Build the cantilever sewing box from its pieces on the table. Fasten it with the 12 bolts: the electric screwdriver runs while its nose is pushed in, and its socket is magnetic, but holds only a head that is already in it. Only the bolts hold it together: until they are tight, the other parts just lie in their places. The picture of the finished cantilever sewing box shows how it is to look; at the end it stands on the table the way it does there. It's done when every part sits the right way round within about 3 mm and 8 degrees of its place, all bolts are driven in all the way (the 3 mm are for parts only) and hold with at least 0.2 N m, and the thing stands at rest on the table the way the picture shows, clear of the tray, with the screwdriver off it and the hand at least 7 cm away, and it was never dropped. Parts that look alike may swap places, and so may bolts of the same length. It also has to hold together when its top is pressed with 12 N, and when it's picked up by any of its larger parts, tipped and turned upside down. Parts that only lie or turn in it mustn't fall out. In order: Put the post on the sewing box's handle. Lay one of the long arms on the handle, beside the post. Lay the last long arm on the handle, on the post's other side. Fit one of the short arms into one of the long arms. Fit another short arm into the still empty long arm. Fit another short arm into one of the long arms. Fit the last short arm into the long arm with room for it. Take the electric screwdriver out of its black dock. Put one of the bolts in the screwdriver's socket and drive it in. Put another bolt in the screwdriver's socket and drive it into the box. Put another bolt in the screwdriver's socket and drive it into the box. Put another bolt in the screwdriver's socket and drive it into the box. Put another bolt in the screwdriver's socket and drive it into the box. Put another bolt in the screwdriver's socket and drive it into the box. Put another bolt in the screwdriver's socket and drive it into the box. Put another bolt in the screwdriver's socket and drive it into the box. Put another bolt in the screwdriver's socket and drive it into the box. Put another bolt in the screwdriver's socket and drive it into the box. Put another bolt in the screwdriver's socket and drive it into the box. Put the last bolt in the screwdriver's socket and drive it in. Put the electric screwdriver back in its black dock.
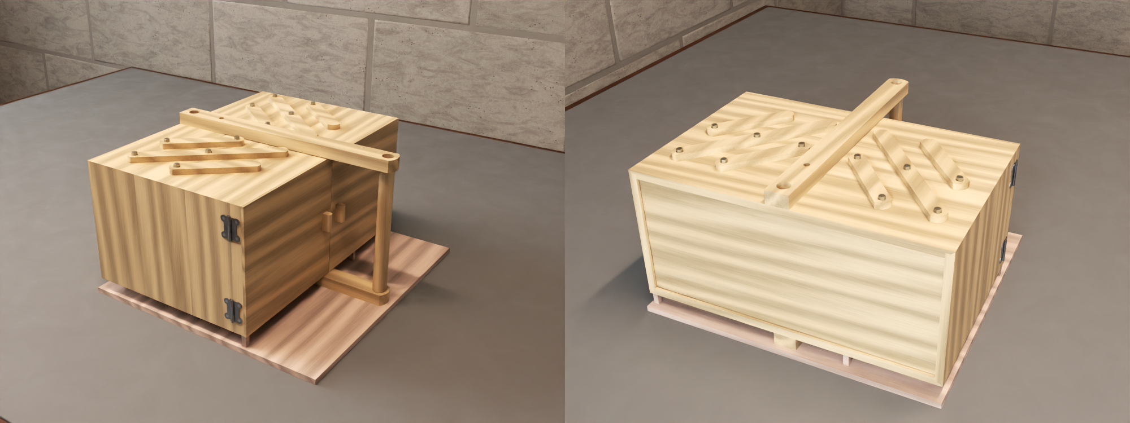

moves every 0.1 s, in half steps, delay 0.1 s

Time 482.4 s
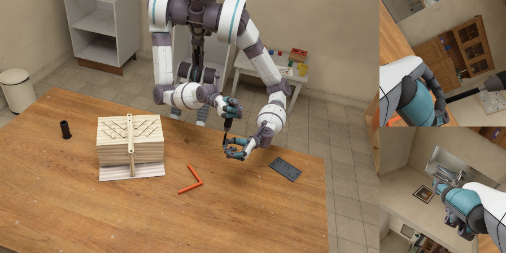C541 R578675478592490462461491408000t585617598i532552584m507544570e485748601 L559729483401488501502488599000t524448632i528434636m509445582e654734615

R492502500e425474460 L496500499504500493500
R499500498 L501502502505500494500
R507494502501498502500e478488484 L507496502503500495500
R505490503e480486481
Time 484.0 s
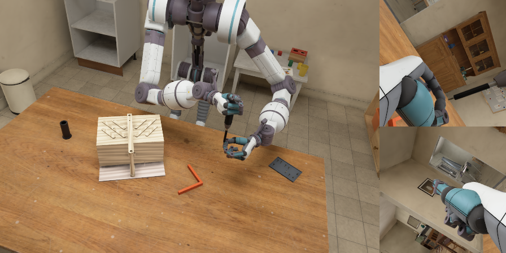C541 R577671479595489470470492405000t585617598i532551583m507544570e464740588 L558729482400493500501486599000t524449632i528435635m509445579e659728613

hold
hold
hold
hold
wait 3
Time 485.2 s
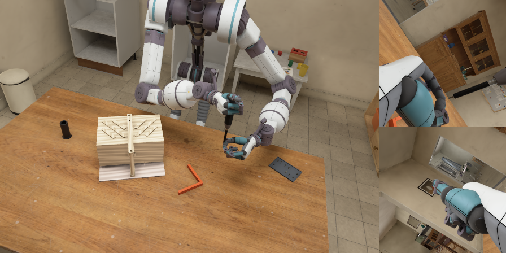C541 R577670479595490470469492405000t585617598i532551583m507544570e464740588 L557729483400495501502487599000t524449632i528435635m509445581e659728613

R455498495513504502500e460490493 L457496511487512479500m499500508
R434506495520506502500 L448500516485514473500m500500506
R415510497524506503500e429486499 L443496518482516470500m500500503
R404514500526504504500 L439496519482516470500m500500502
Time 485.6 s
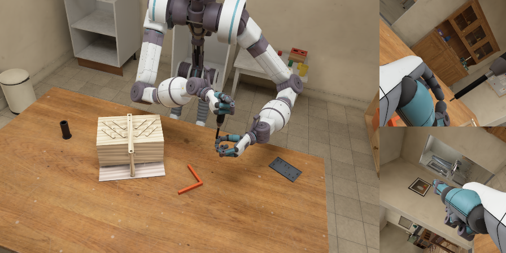C541 R566671478594493466466503406000t585617598i532551583m507544570e458739588 L548730486401511509509495599000t524453633i527429635m509446592e664721605

R399518504528500504500e397474504 L436496517482516468500
R398520508526496504500e387468507 L436498517482518468500
R399522512524492503500e378462512 L438498517482518468500
R399522518523488501500 L439502519482518470500
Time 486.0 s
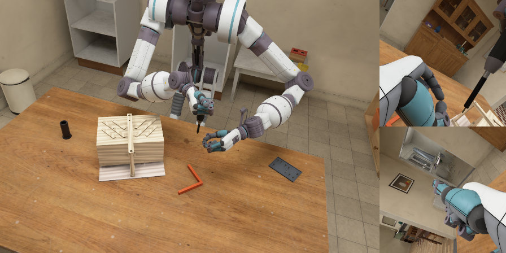C541 R546675479594501466466520408000t585617598i532551583m507544570e439735590 L535730490408534518521505598000t524454633i527429635m508446593e669708590

R396516523521486502500e368448528 L441498518482516468500e493454431
R397514532517482501500e366440539 L439498521482516468500
R398514535512480498500e366434547 L437496521482516468500
R401514539508478498500 L436498522482518470500
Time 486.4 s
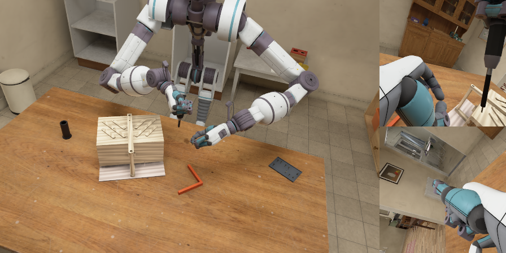C541 R525679485597503475476532409000t585617598i532551583m507545570e415727596 L523731494420556522534511593000t524454633i527429635m508446593e668699576

R402510541505476496500 L437498519482518468500
R402504543501474496500 L436496517482516468500
R403504546496474495500 L434496518482516468500
R404502548492476494500 L435496520482516470500
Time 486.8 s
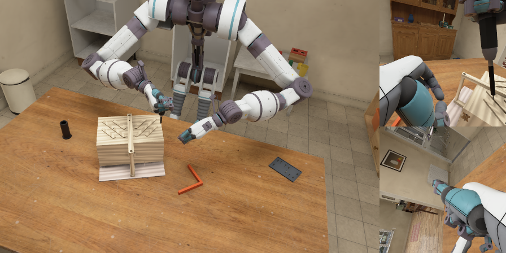C541 R506681494600500491491535407000t585617598i532551583m507545570e391714609 L511732498437575523548513587000t524454633i527429635m508446593e659704567

R406500550489476493500 L436496522482518470500
R411498552485476492500 L434500522482518468500
R416498555481476491500 L432500523482518468500
R417498557476478491500 L432502523482516468500
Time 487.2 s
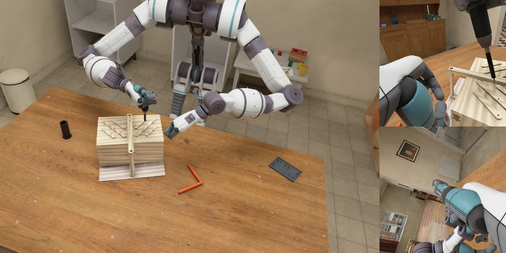C541 R488681506600494507508527404000t584617598i532551583m507545570e381711624 L498732502458589519561512578000t524454633i527429635m508446593e645709555

R417500557474478491500 L434504524480516469500e417502440
R418500559472480492500 L435502526480518470500
R421500556472480492500 L435500526482516470500
R432506550475484493500 L434500524485514471500
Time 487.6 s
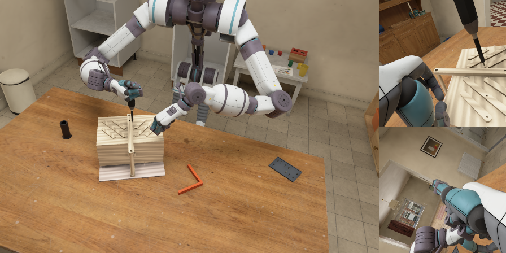C541 R471681519597491521522508403000t584617598i532551583m507544570e384720637 L485733507480597510572508569000t524454633i527429635m508446593e628710543

R445510540477486494500 L434500524489510476500
R462516526484490495500 L438502523496502487500
R477518515491492497500 L440504523503492497500
R492516507496496499500 L443504520511482507500
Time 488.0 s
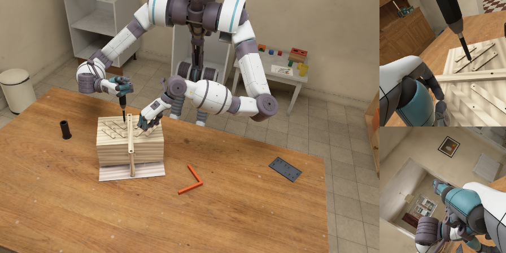C541 R460683527595490530529494405000t584617598i532551583m507544570e388726643 L473734511494600505575501566000t524454633i527429635m508446593e609711535

R499510502 L446504516514478512500
L454506514515478514500e464532513
R500502500 L462504512513480515500
L474502510510484512500
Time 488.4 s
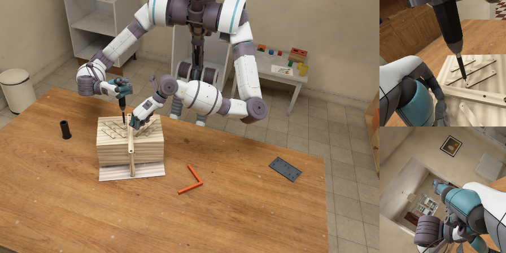C541 R460685527595490531530493405000t584617598i532551583m507544570e389727644 L462735515485598513565500576000t524454633i527429635m508446593e598717536

L483500507504490507500
L492500502501496504500
hold
hold
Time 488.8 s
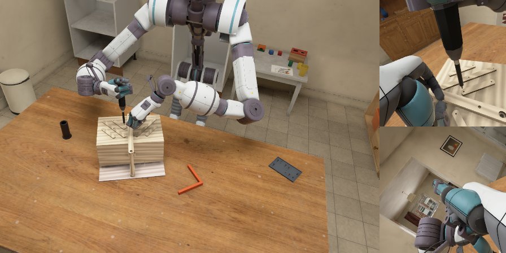C541 R460685527595490531530493405000t584617598i532551583m507544570e389727644 L458735516479597516560500580000t524454633i527429635m508446593e595720538

hold
hold
hold
hold
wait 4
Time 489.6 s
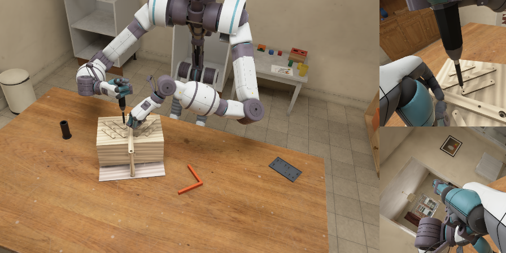C541 R460685527595490531530493405000t584617598i532551583m507544570e389728644 L458735516479597516560500580000t524454633i527429635m508446593e595720538

hold
R500500500
R501504502
R499508502
R497512503498500501500
R496514501
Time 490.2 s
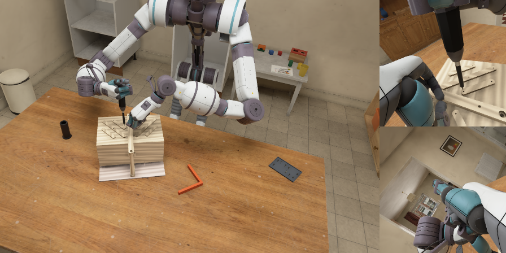C541 R459686527595490531530493405000t584617598i532551583m507544570e390728644 L458735516479596516560500580000t524454633i527429635m508446593e595720538

R498514501
R500510500499500502500
R500506500
R500504500
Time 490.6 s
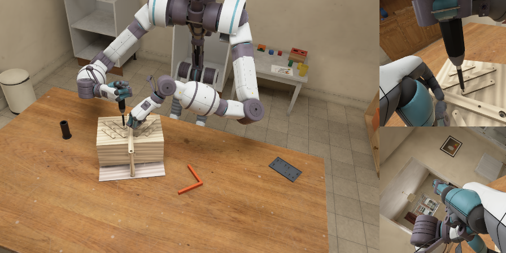C541 R459689527595490531530492405000t584617598i532551583m507544570e391729645 L458735516479597516560500580000t524454633i527429635m508446593e595720538

R500504500
hold
hold
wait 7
R500498500
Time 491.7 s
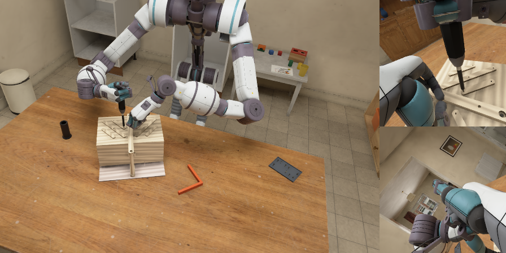C541 R459690527595490531530492405000t584617598i532551583m507544570e391729645 L458735516479596516560500580000t524454633i527429635m508446593e595720538

R500494500
R501494502
hold
R501500502
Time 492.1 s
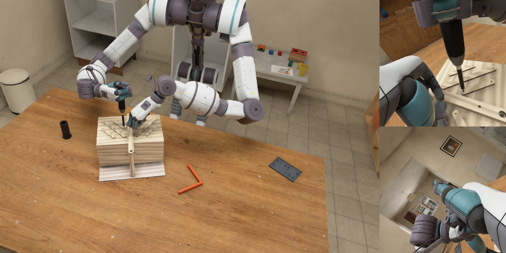C541 R459689528595490531530492405000t584617598i532551583m507544570e391729645 L458735516479597516560500580000t524454633i527429635m508446593e595720538

R501502502
R501504502
hold
hold
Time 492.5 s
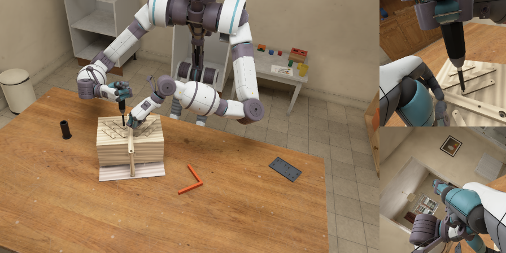C541 R459690528595490531530492405000t584617598i532551583m507544570e391729645 L458735516479597516560500580000t524454633i527429635m508446593e595720538

R500500500
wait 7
R500500500
R500502500
R500506500
R501506502
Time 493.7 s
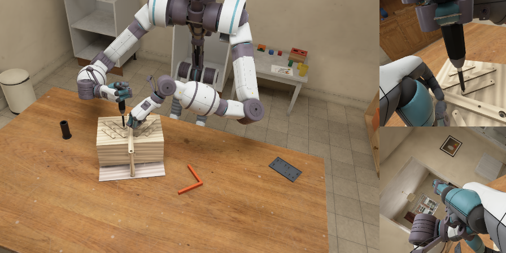C541 R459690528595490531530492405000t584617598i532551583m507544570e391729645 L458735516479597516560500580000t524454633i527429635m508446593e595720538

R501506502
R500506500
R500506500
hold
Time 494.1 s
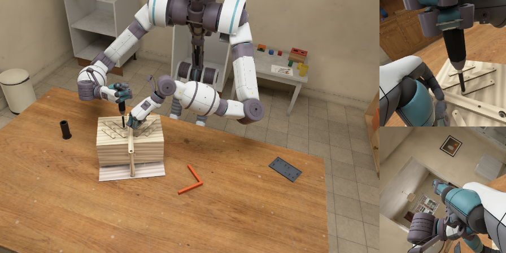C541 R459692528595490531530492405000t584617598i532551583m507544570e392730646 L458735516479597516560500580000t524454633i527429635m508446593e595720538

hold
hold
hold
R499504498e524524497
R500506500
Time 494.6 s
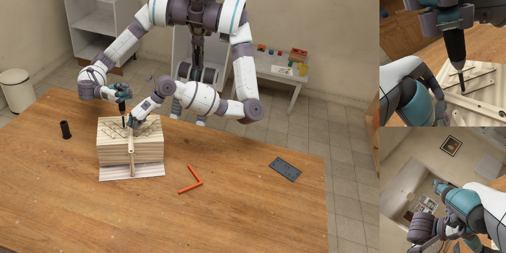C541 R459692528595491531531492405000t584617598i532551583m507545570e391730646 L458735516479597516560500580000t524454633i527429635m508446593e595720538

R502506499
R499502498
L500500500
R498504499
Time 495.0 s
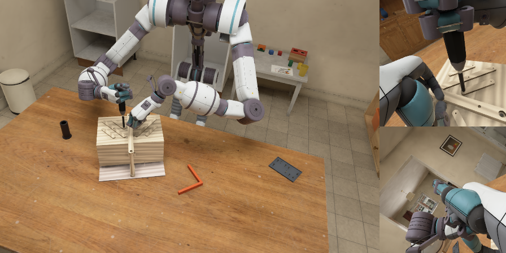C541 R459692528595492531530492405000t584617598i532551583m507545570e394733645 L458735516479596516560500580000t524454633i527429635m508446593e595721538

hold
R499506498
hold
hold
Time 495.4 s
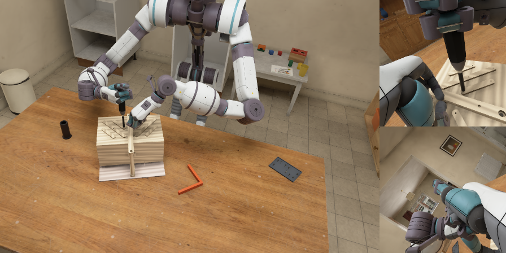C541 R459693528595492531530492405000t584617598i532551583m507545570e394733645 L459735516479596516560500580000t524454633i527429635m508446593e595721538

hold
hold
hold
hold
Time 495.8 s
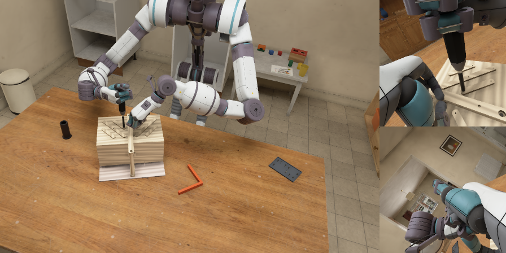C541 R459693528595492531530492405000t584617598i532551583m507545570e394733645 L459735516479596516560500580000t524454633i527429635m508446593e595721538

hold
R498506501
hold
R499504498
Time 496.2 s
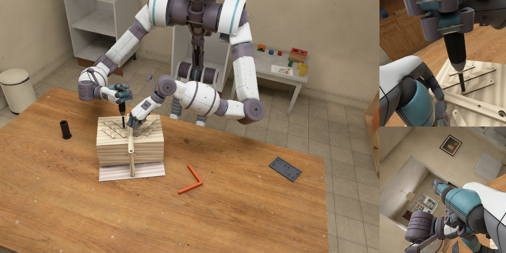C541 R459693528595492531531492405000t584617598i532551583m507545570e394733645 L459735516479596516560500580000t524454633i527429635m508446593e595721538

hold
R499504498
R498506499
hold
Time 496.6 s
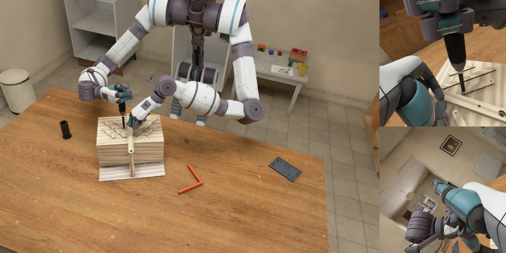C541 R459693528595492531531492405000t584617598i532551583m507545570e395733645 L459735516479597516560500580000t524454633i527429635m508446593e595721538

hold
R499504498
hold
hold
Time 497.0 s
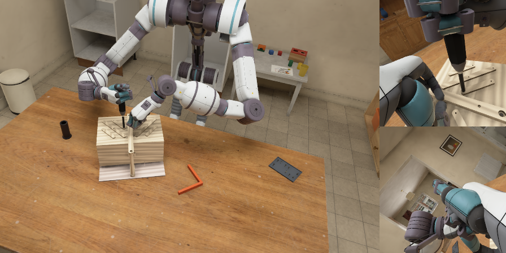C541 R459693528595492531531492405000t584617598i532551583m507545570e395733645 L459735516479597516560500580000t524454633i527429635m508446593e595721538

R499506498
hold
hold
hold
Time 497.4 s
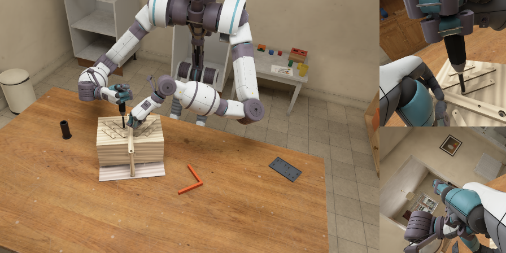C541 R459694528595492531531492405000t584617598i532551583m507545570e395733645 L459735516479597516560500580000t524454633i527429635m508446593e595721538

hold
hold
hold
R498506499
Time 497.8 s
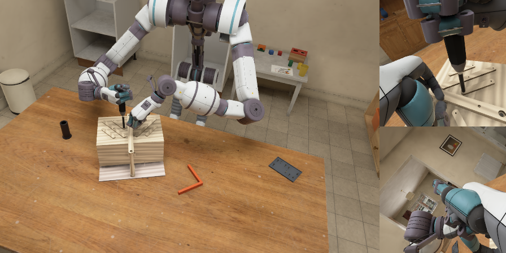C541 R459694528595492531531492405000t584617598i532551583m507545570e395733645 L459735516479597516560500580000t524454633i527429635m508446593e595721538

hold
hold
hold
hold
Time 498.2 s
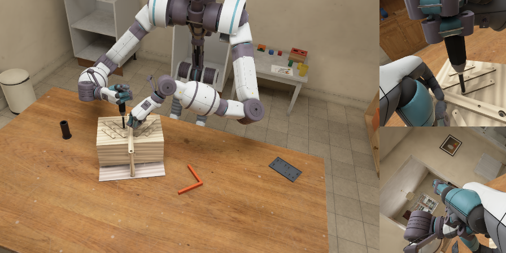C541 R459694528595492531531492405000t584617598i532551583m507545570e395733645 L459735516479597516560500580000t524454633i527429635m508446593e595721538

hold
R499506498
hold
Ri500501496
